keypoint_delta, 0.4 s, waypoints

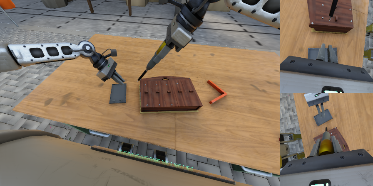R 69 209 320, -46 88 9, 20 0 98, 34. L -99 378 342, 59 80 -12, -16 -3 -99, 10. Base. Head 11 55. Camera 1243, 0 82 58, 100 0 0

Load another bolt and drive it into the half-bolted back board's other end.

R555478456558522499554522481 L532518448411544522404544514
